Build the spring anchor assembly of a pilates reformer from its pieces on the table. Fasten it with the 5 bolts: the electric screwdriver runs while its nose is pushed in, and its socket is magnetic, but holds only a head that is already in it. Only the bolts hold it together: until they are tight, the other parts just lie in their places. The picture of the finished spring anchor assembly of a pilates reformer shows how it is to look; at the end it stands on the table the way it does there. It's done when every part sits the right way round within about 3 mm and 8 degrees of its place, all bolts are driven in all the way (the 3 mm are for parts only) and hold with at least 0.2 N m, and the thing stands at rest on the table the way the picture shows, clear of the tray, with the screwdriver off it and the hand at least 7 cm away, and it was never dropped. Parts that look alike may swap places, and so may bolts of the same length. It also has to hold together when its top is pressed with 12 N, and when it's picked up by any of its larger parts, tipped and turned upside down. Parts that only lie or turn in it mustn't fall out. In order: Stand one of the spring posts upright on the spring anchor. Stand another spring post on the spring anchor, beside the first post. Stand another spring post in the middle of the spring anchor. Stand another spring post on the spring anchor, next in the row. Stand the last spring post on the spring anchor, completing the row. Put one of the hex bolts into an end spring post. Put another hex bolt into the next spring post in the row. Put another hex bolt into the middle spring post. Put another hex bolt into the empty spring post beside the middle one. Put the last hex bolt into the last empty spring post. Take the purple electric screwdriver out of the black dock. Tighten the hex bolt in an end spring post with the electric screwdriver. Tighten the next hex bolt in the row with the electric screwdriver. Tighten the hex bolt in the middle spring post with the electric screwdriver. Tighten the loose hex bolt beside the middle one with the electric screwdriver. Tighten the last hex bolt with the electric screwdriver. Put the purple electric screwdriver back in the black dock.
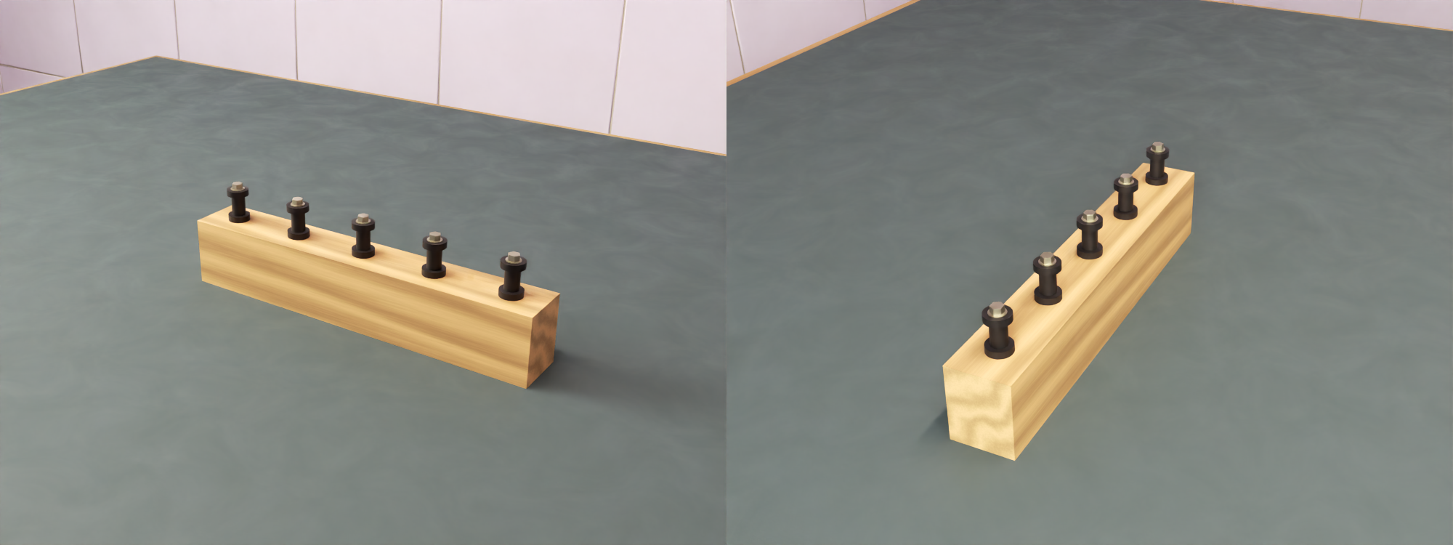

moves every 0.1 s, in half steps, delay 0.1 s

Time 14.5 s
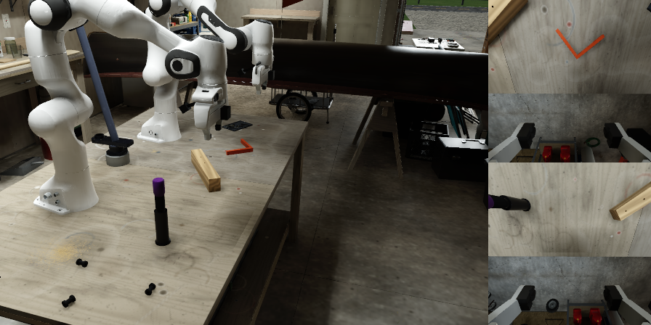C524 R477610559501600500530500595080e365522582 L522611699500600500530500595080e419522749

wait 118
R496504496
R487508489500500500460
R476514475502500498460
R464518464504500496460
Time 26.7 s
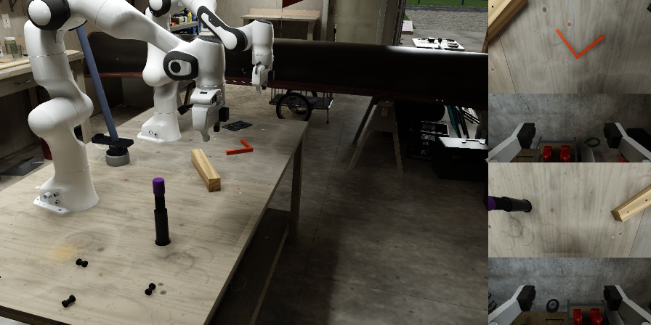C524 R475611558501600500530500596080e365522582 L522611699500600500530500595080e419522749

R453520449505500492500
R446516437507498488500
R441514428509500487460
R441514422509500485467
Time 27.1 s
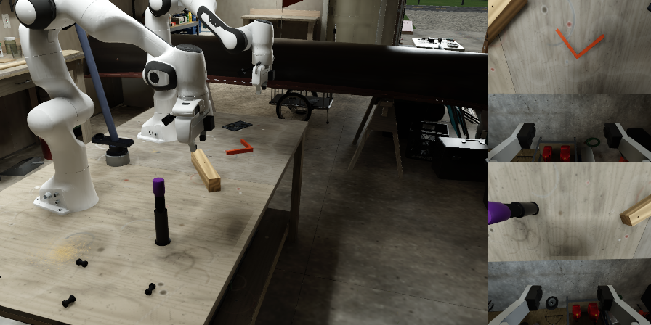C524 R465615546508600505528493596057e358521581 L522611699500600500530500595080e419522749

R439516420507500486500
R437518420507502488500
R437524424505502490500
R437528426503502490500
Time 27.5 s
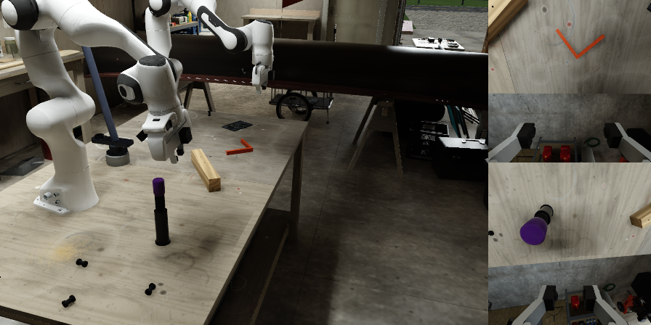C524 R451619528518598511527484595031e351521580 L522611699500600500530500595080e419522749

R438534430501504492500
R438542432501506492500
R438550434500506494500
R436554434498506494500
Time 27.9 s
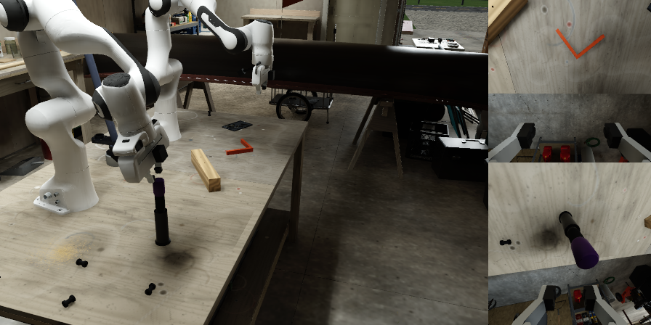C524 R438627513525596513528480594031e349521578 L522611699501600500530500595080e419522749

R436556442496506496500
R437560454496508496500
R436564466494508498500
R432568472492510500500
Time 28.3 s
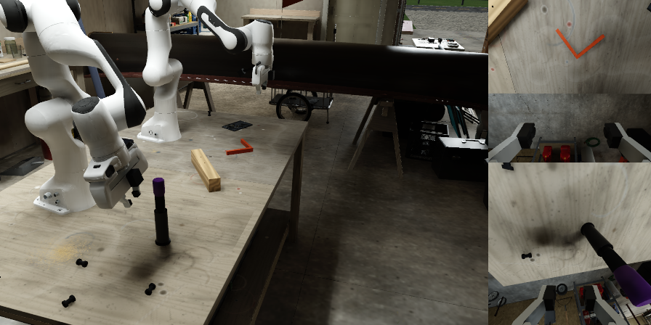C524 R424640501529595509532482593031e353521573 L522611699501600500530500595080e419522749

R428570474490510501500
R424570477490510503500
R421564483488512505500
R417558491486514505500
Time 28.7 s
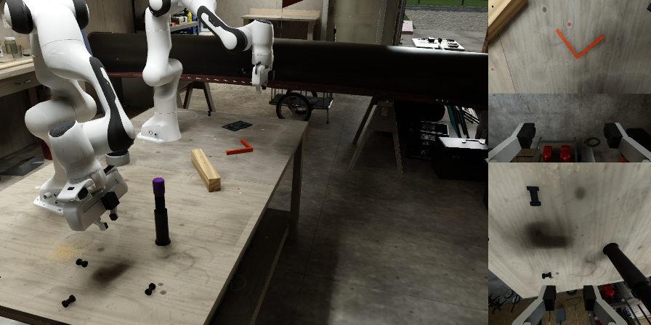C524 R407655495529596500538488592031e361523568 L522611699501600500530500595080e419522749

R415554493486512507500
R418554495488512507500
R434554494492510506500
R456556497496506504500
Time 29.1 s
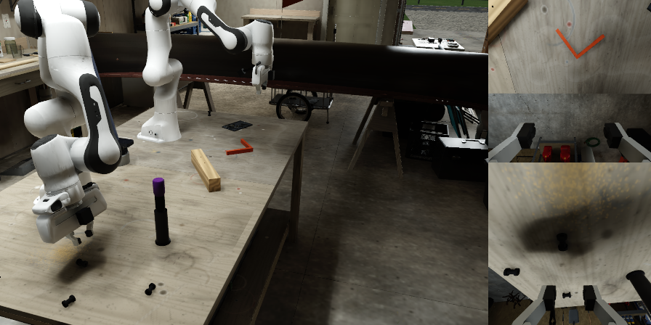C524 R389666494525596489547498588031e370526562 L522611699501600500530500595080e419522749

R478548499498502502500
R494534500
R502520500
hold
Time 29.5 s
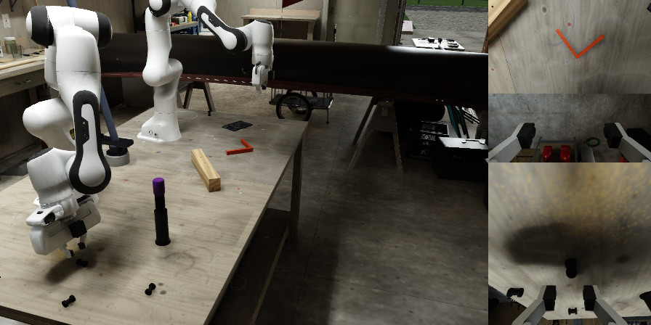C524 R385675494523596487548500588031e380531555 L522611699501600500530500595080e419522749

hold
hold
R500500500
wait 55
R502500498502498500500
R504498498504494500500
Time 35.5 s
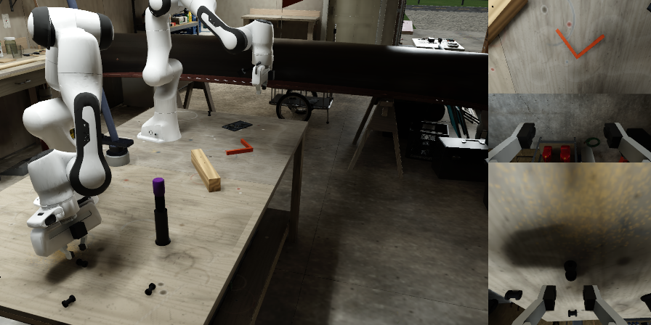C524 R385676494523596487548500588031e381532554 L522611699500600500530500595080e419522749

R504498498504486502500
R504498500504480502500
R506498500506474500500
R504496500506468500500
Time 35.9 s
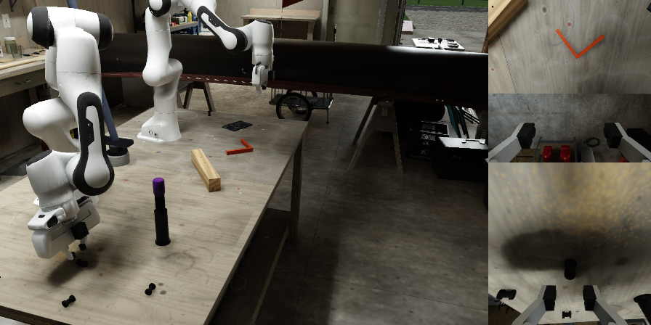C524 R386676493523597493539497592031e381532554 L522611699500600500530500595080e419522749

R504496500504464500500
R504498500502462500500
R504498500502464502500
R504498500502464502500
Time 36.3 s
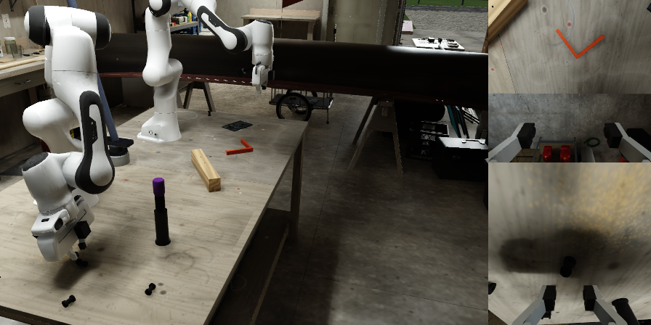C524 R387675493524597503513494599031e379531554 L522611699500600500530500595080e419522749

R504496500502464500500
R502498500502464500500
R502498500500464500500
R502498500500464500500
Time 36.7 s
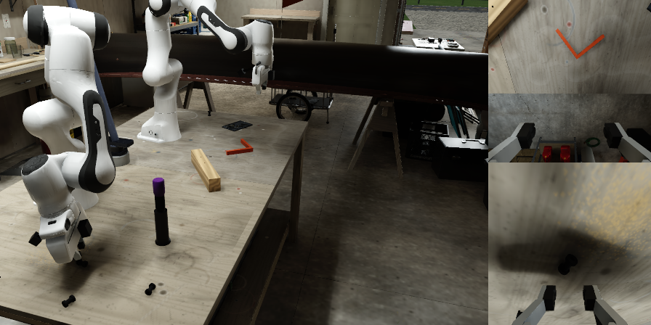C524 R388675493521597511485492599031e379531554 L522611699500600500530500595080e419522749

R502498498500464500500
R502498500500464500500
R502500500500464500500
R502500500500464500500
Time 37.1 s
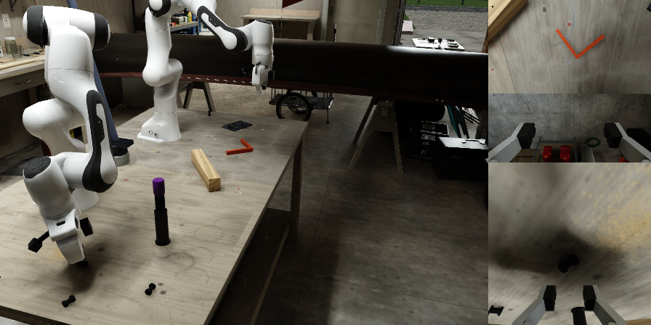C524 R388674493517597516458492591031e379531553 L522611699500600500530500595080e419522749

R502500500500464500500
R502498500500464500500
R502498500500464500500e508502501
R502498500500464498500
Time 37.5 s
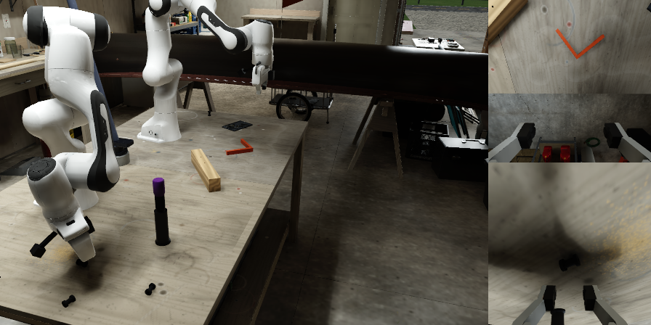C524 R388674493512597520435492575031e379532553 L522611699500600500530500595080e419522749

R502500500500462498500
R500500498500464500500
R500500500500464500500
R500500500500464498500
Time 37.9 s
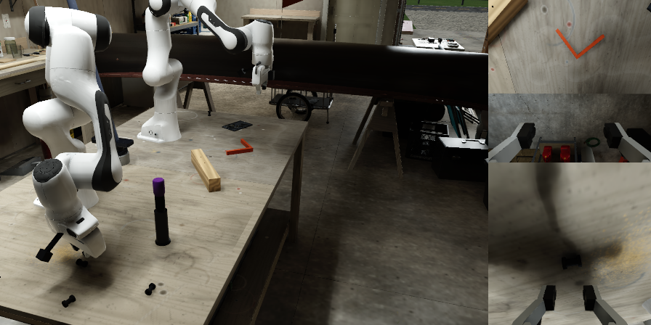C524 R389674493506597523416493553031e380532553 L522611699500600500530500595080e419522749

R500500498500464498500
R502500498500464500500
R504502500500464498500
R504502500500464498500
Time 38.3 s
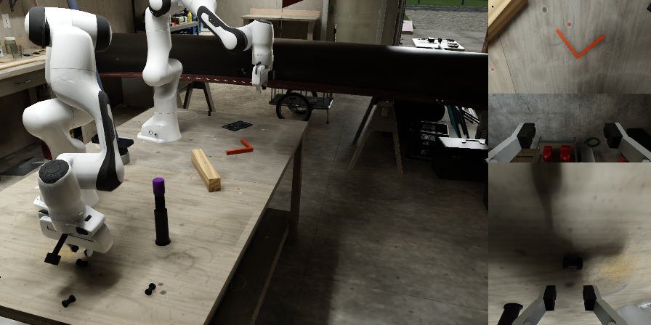C524 R389674493500597524404493528031e380532553 L522611699500600500530500595080e419522749

R500500500500464498500
R500500500500464498500
R500500500500464500500
R502500500500464500500
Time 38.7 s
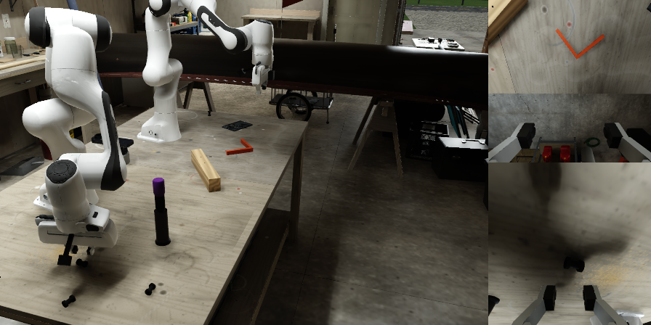C524 R389674493495597523400495500031e380532552 L522611699500600500530500595080e419522749

R502500498502464498500
R500502498502464498500
R500502498502464500500e508502501
R500500500502464500500
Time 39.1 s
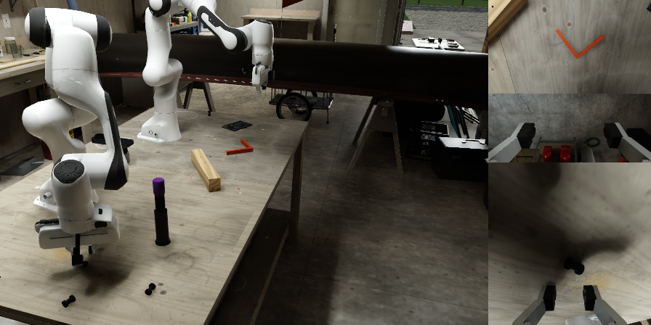C524 R390674492489597522404496472031e380532552 L522611699500600500530500595080e419522749

R498500500500464498500
R498500498500464498500
R500502498502464500500
R500502498502464500500
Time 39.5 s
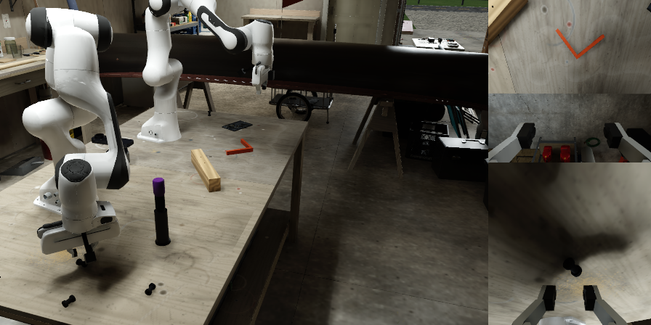C524 R389674492484597519416497446031e381532553 L522611699500600500530500595080e419522749

R500504500502462500500
R500502500502464500500e488498493
R500502500502464500500
R502500498502466498500e483498491
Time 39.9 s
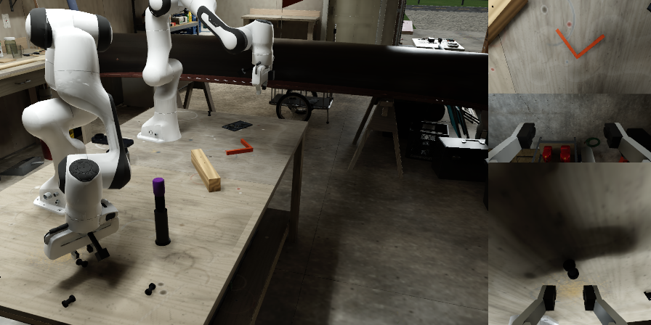C524 R389675492479597516435498424031e380533552 L522611699500600500530500595080e419522749

R502502500502470500500e479498489
R498504498500476500500e477498485
R498512500500486498500
R498518500502496498500
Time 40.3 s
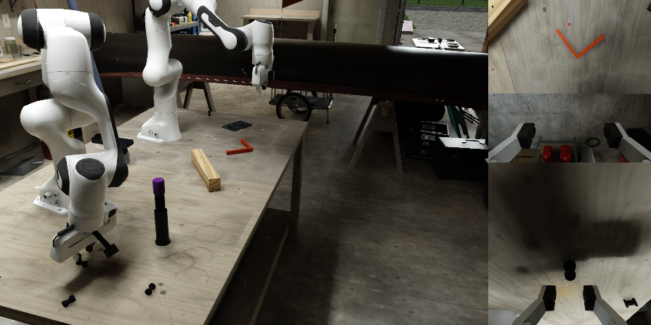C524 R390676492476596511455499411031e376532550 L522611699500600500530500595080e419522749

R498516500
R498506498500500500500
hold
hold
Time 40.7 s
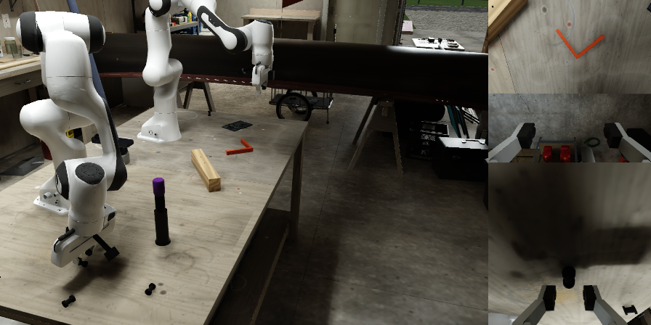C524 R389678492476596511457500410031e377534547 L522611699500600500530500595080e419522749

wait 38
R500504500
R500512500e497506488
R500518502
R500520502
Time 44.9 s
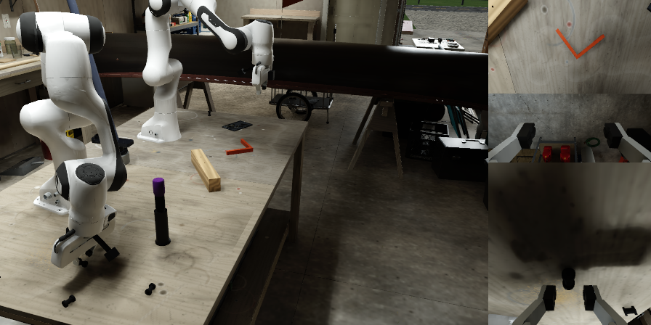C524 R389679492476596511457500410031e377534546 L522611699500600500530500595080e419522749

R502518502e499510484
R500514500
R500510500
R502506500e493504490
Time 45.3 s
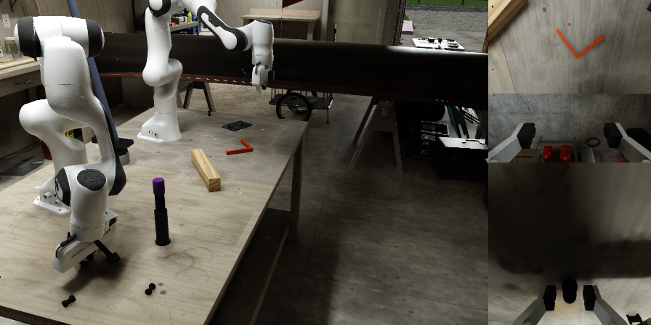C524 R390683492476596511456500410031e377536543 L522611699501600500530500595080e419522749

R500504500
hold
hold
R500500500500500500469
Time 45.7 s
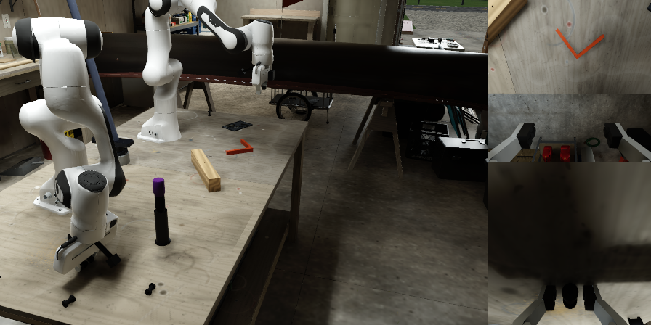C524 R390684492476596511457500410031e377537542 L522611699500600500530500595080e419522749

hold
hold
hold
hold
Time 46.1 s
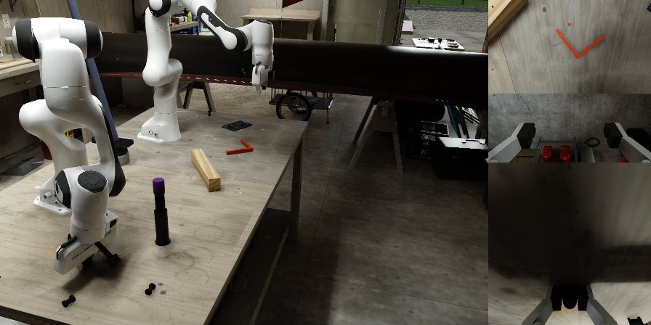C524 R390684492476596511457500410017e377537542 L522611699500600500530500595080e419522749

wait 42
R500498500
R500488500e484492505
R502474500
R512464497
R528460494498504500500
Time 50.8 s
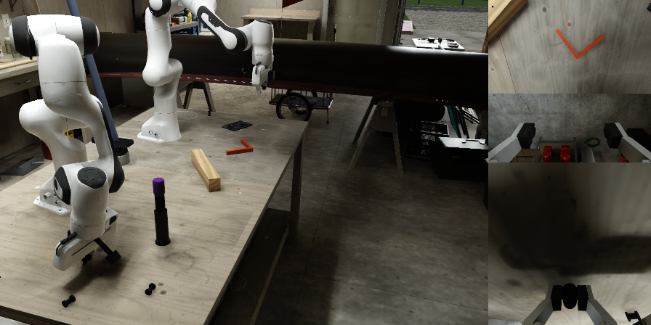C524 R390681492476597511457500410017e374535543 L522611699500600500530500595080e419522749

R549454489492508500500
R567450488486514503500
R573454487480520505500
R573458489476524505500
